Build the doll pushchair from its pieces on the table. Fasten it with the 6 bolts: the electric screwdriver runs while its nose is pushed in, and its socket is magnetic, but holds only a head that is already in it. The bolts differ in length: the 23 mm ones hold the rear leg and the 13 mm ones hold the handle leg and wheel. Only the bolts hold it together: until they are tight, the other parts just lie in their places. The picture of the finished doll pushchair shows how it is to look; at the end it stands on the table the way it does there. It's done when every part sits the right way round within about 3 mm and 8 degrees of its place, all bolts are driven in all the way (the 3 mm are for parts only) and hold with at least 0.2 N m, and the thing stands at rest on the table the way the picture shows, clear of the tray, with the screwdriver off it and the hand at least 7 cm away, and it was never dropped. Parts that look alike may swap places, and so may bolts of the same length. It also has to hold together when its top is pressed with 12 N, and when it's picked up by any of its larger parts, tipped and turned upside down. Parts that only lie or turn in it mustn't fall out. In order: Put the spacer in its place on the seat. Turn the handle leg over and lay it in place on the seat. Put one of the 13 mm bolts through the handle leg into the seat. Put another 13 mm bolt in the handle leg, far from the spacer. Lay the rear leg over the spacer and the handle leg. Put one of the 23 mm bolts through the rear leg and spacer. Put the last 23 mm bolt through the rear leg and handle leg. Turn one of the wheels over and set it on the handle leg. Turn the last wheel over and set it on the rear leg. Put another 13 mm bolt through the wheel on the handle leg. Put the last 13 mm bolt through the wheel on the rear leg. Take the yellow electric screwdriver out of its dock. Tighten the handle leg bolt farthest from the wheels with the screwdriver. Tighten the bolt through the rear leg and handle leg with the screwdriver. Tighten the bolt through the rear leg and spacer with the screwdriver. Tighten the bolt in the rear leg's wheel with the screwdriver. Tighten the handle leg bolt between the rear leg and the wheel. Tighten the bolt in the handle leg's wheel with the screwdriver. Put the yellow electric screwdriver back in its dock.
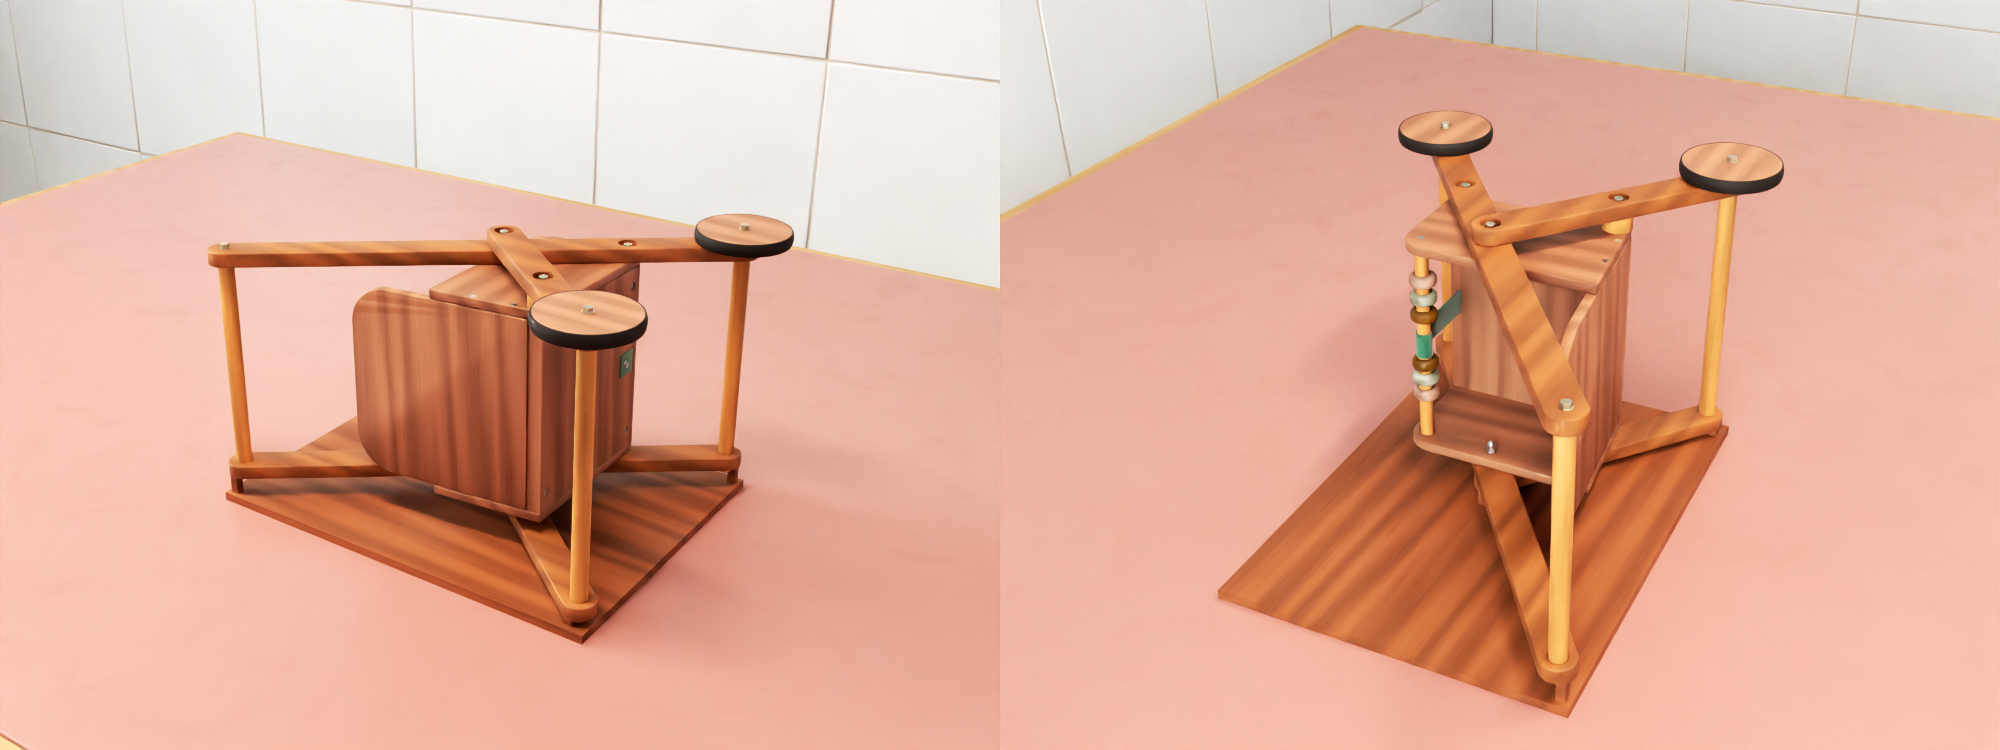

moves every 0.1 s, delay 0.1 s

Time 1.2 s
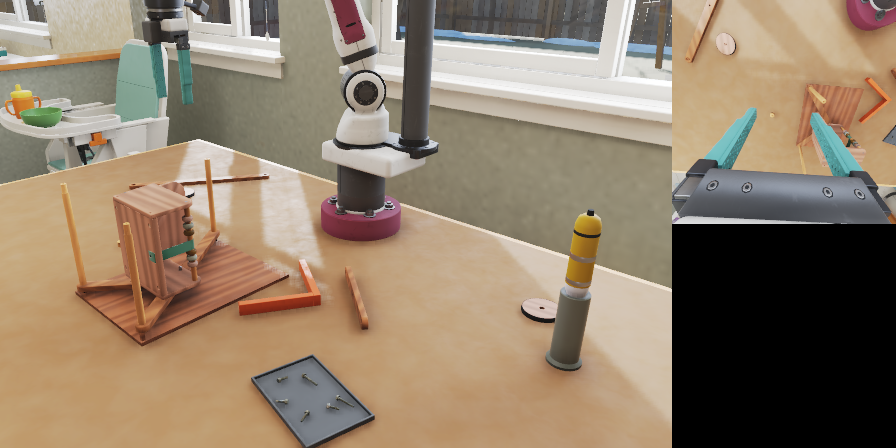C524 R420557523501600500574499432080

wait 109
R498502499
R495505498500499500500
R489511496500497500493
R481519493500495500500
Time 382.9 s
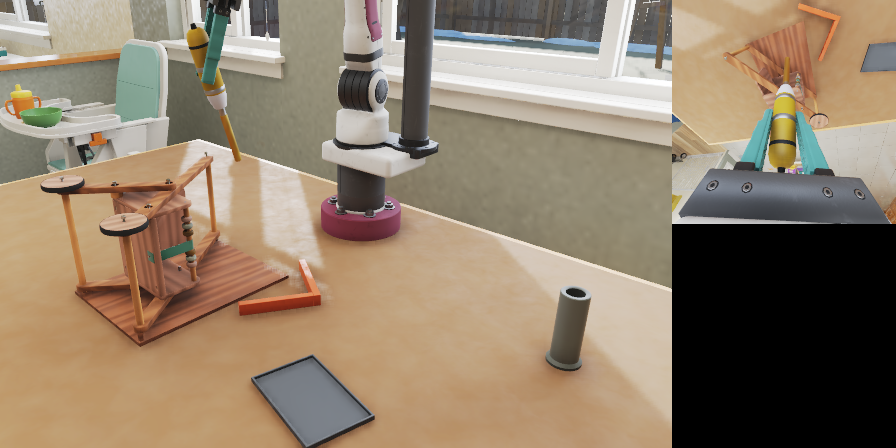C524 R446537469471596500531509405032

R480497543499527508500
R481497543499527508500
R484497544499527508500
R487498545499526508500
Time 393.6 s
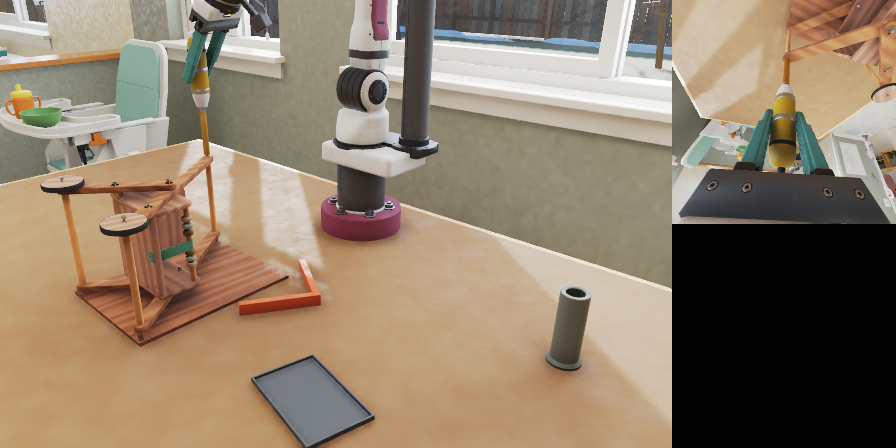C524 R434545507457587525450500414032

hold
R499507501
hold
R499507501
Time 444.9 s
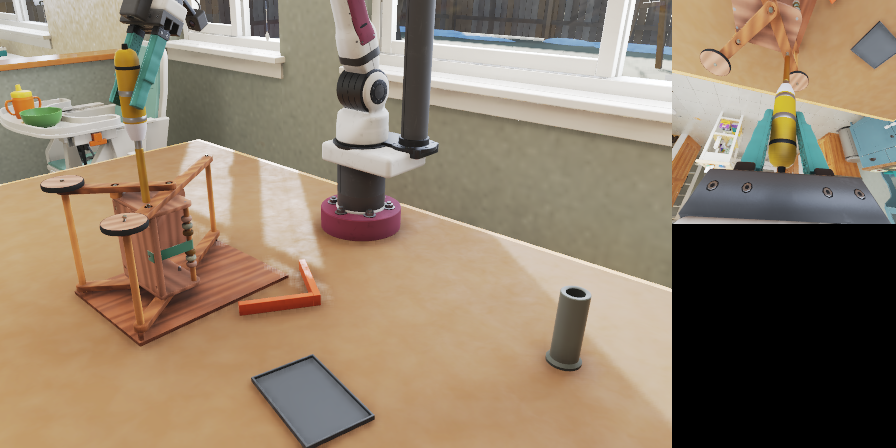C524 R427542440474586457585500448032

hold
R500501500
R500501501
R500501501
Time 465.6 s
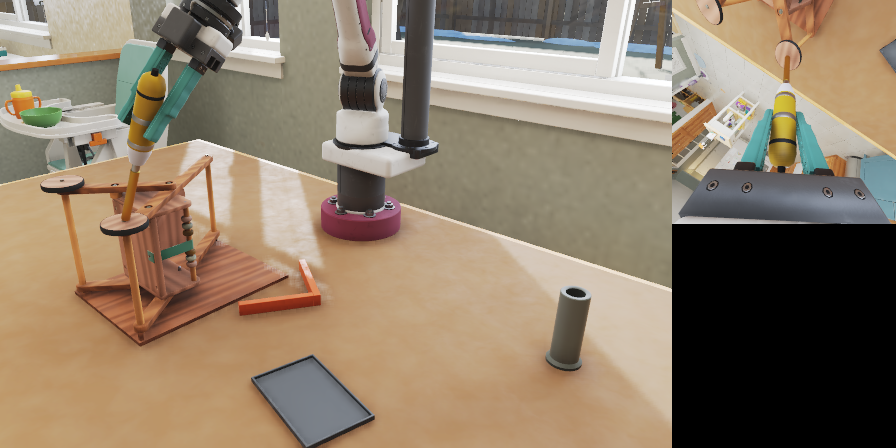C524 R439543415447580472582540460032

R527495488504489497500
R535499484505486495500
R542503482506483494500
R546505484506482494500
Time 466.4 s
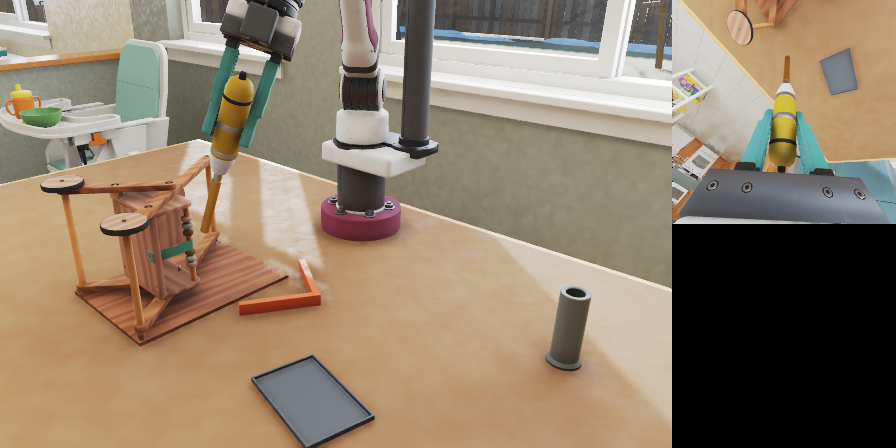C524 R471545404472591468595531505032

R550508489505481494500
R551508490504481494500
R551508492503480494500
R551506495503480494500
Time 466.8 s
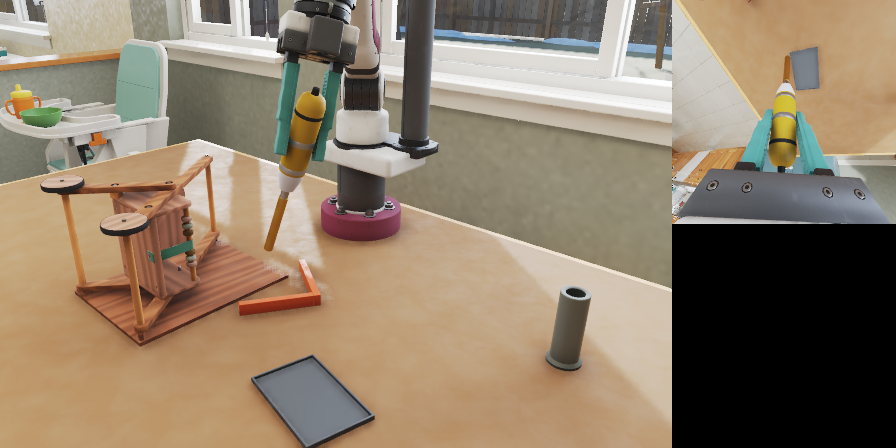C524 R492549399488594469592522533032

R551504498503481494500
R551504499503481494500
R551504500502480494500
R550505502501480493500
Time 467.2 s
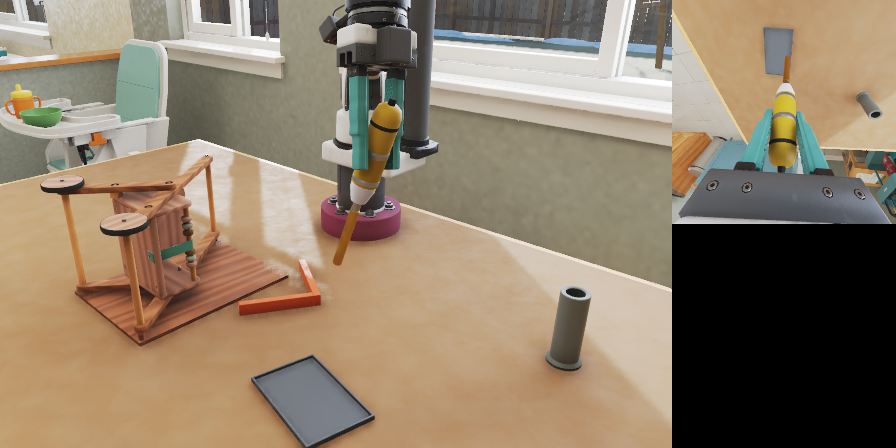C524 R514551399504596472580513558032

R551505504501480493500
R551503505501480493500
R552500507501480493500
R554500509501480493500
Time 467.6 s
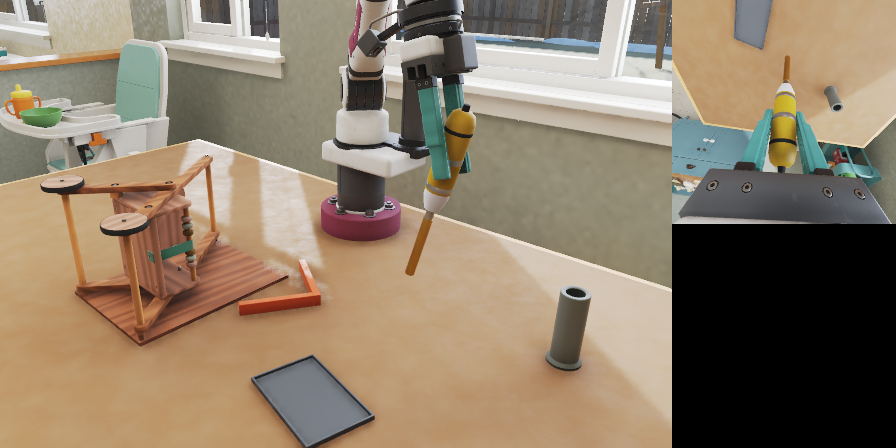C524 R535553400521595478561505579032

R554502511500481493500
R551502512499481493500
R548502514499480492500
R547502516499480492500
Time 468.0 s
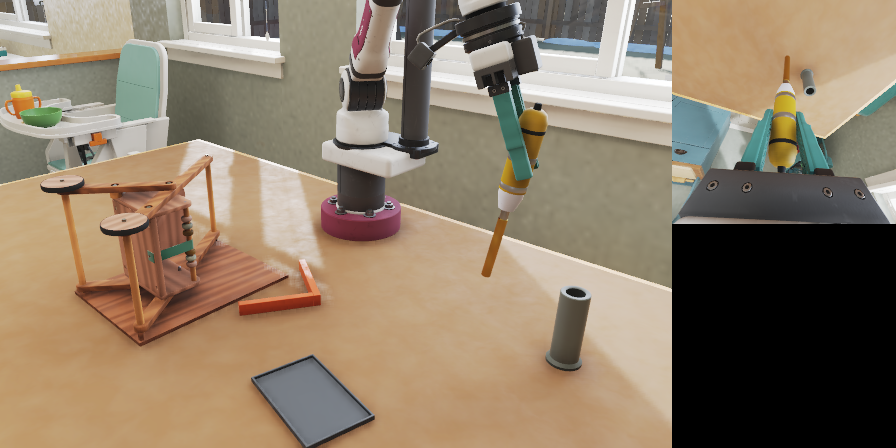C524 R557554405535593486536501593032

R545504517499481492500
R539505516499484493500
R531504513499487494500
R522503509499491496500
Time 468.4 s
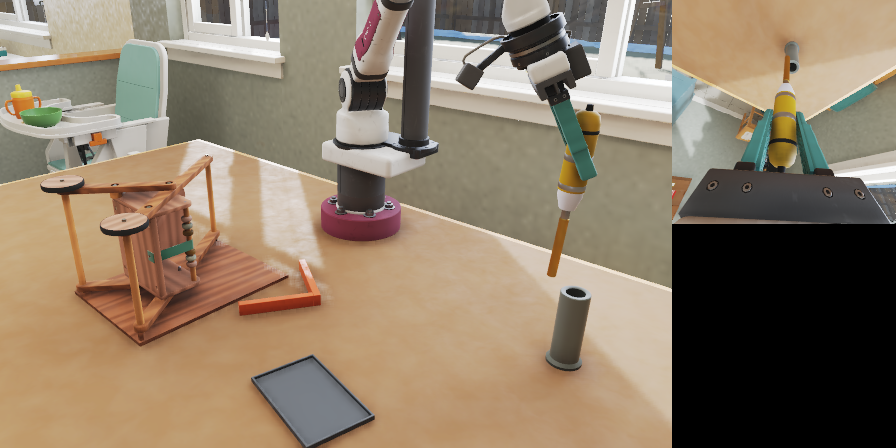C524 R575556412547588495511500599032

R513503505500494497500
hold
R501500500
R500499500
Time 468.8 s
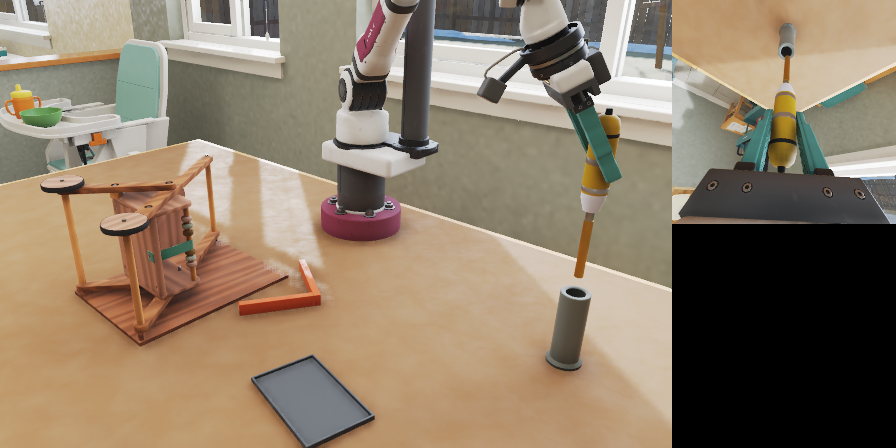C524 R580557414550587498504500600032

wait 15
R500500500
R500502500
R500506499
R500512499
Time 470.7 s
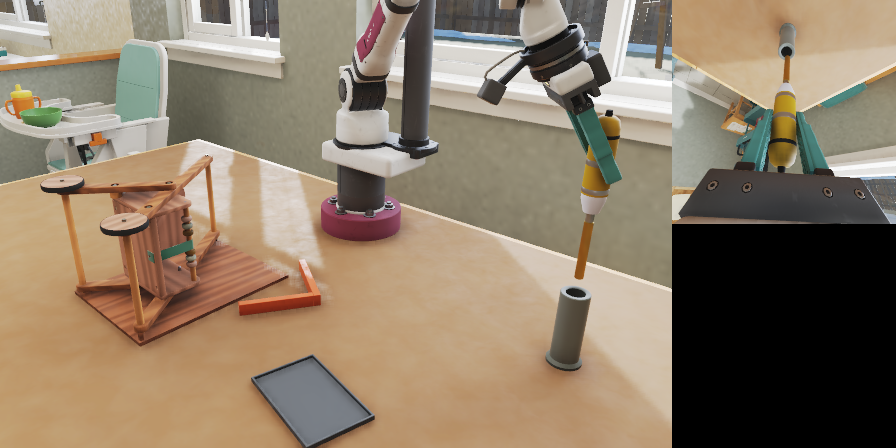C524 R580559414550587498504500600032

R500519499500500501500
R501526499
R501530499
R500532499
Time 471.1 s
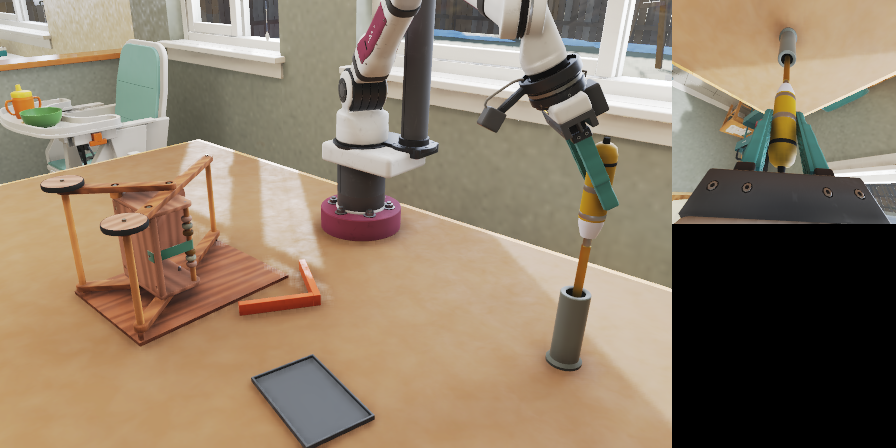C524 R580569413549587498504500600032

R499533499
R499532499
R499529499
R499521500
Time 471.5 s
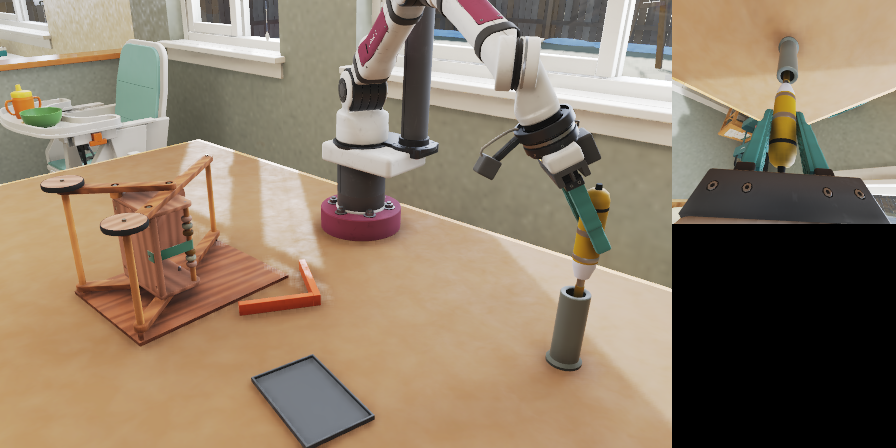C524 R580585413549587499504500600032

R499514501
R499509502
R499506501
R500504500
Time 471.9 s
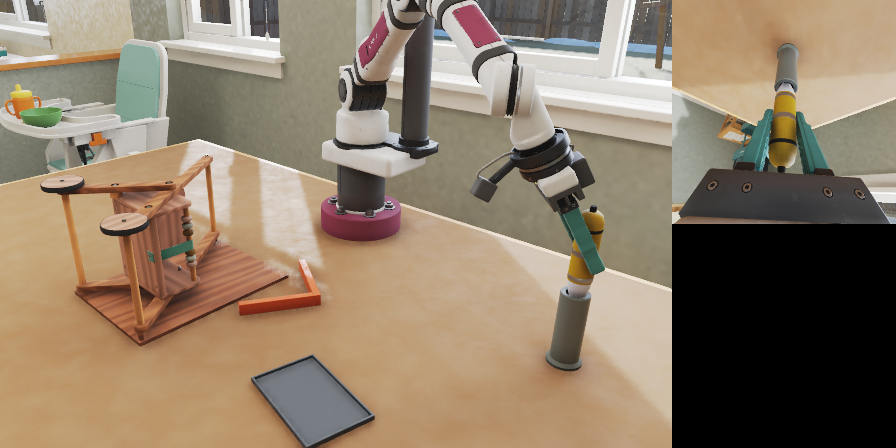C524 R580588413549587498504500600032

hold
R501501500
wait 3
R501501500500500499531
hold
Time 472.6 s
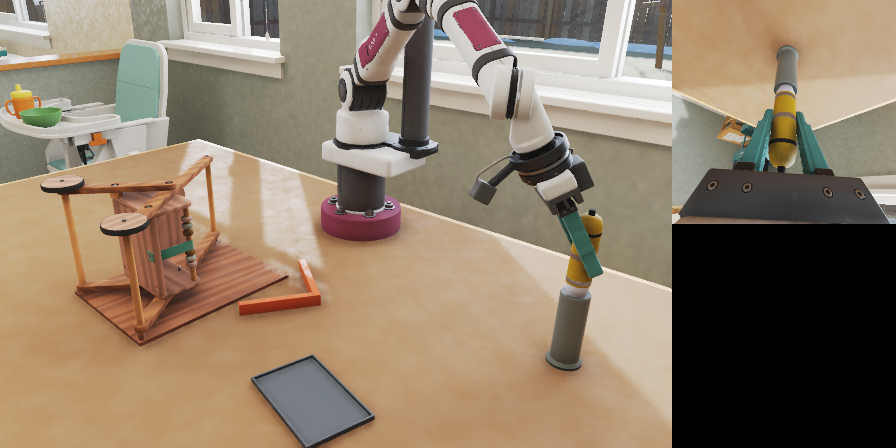C524 R579589413549587498504500600032

hold
hold
hold
hold
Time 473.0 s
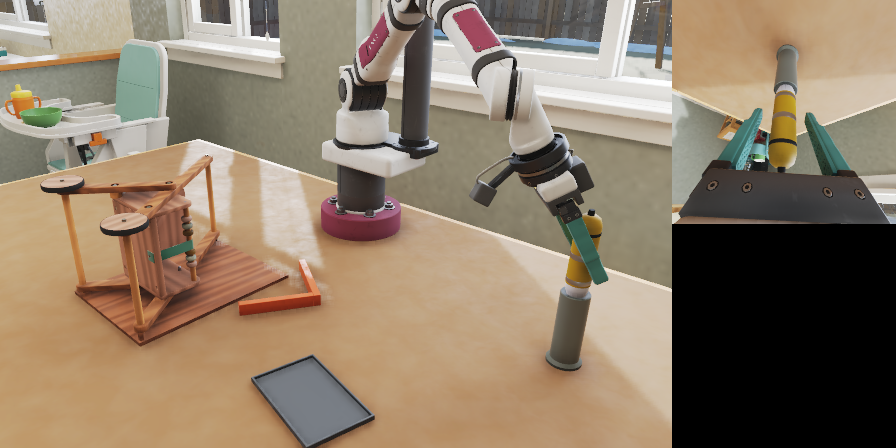C524 R580589413549587498504500600063

hold
R499498500
R497495500
R494489500
R490483500
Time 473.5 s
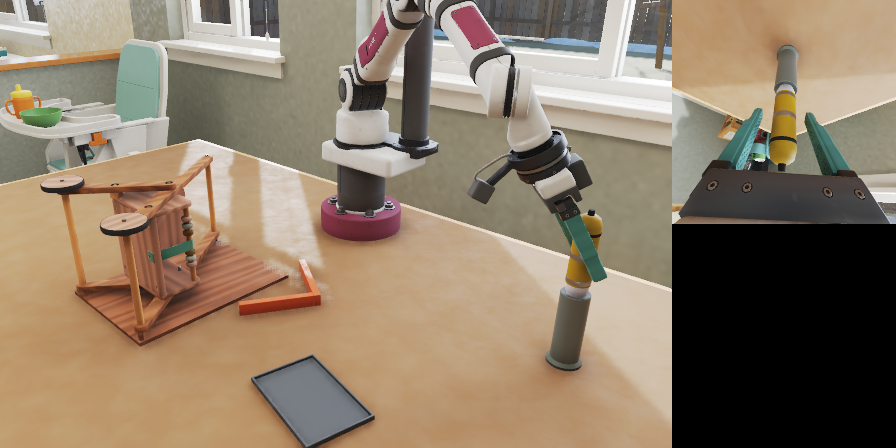C524 R578586413550587498504500600063

R486479501
R484478502
R484480502
R486484501
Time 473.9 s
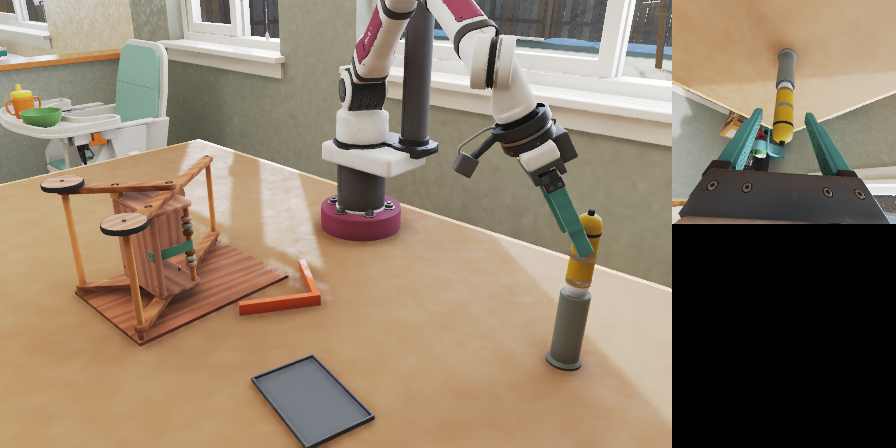C524 R572578414550587498504500600063

R489490500
R493495500
R496498500
hold
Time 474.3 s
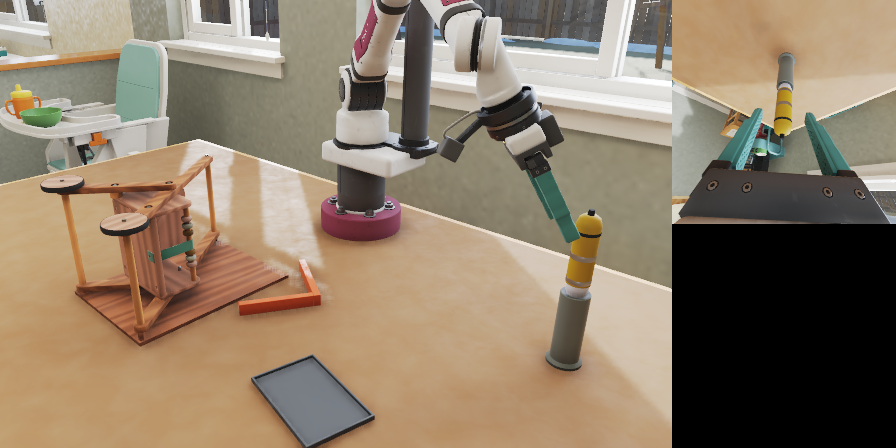C524 R568575414550587498504500600063

hold
hold
hold
hold
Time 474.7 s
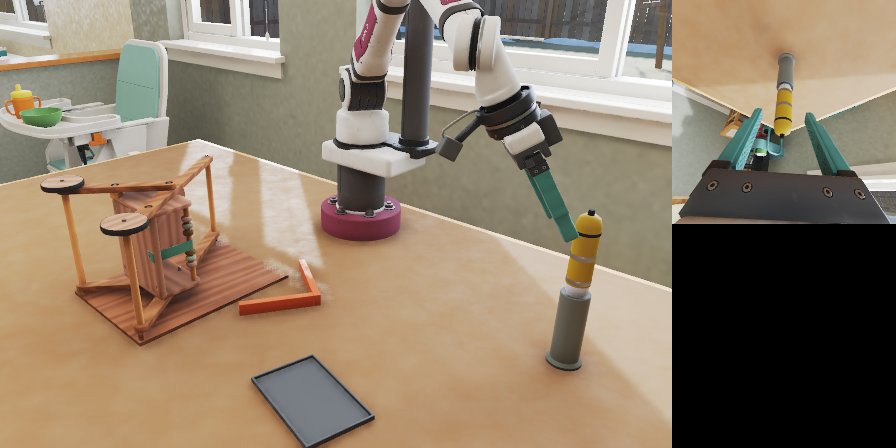C524 R568575414550587498504500600063

hold
hold
hold
hold
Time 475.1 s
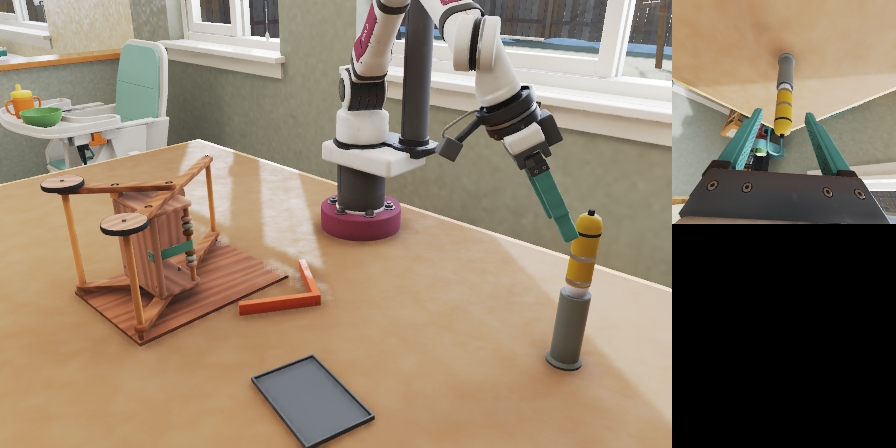C524 R568575414550587498504500600063

done
